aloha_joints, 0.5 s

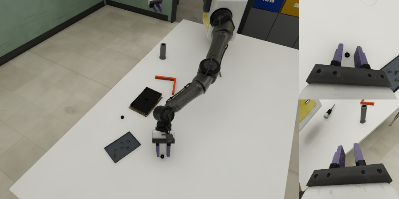R joints 84 58 -84 110 149 -66 -77, 424 -155 187, -38 82 -43, 90 43 0, 27. L joints 56 72 -56 32 43 -57 -116, 380 944 47, -2 70 -71, 100 4 1, 32. Torso joints 180. Base. Camera 418 1364 865, 3 -67 -74, -100 -5 0
[0.985, 1.256, -0.975, 0.561, 0.757, -0.994, -2.016, 0.34, 1.458, 1.006, -1.474, 1.917, 2.592, -1.159, -1.338, 0.28, 0.180, 0.000, 0.000, 0.000]

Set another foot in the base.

[0.963, 1.254, -0.975, 0.562, 0.763, -0.982, -2.002, 0.30, 1.457, 1.006, -1.474, 1.917, 2.593, -1.158, -1.339, 0.28, 0.180, 0.000, 0.000, 0.000]
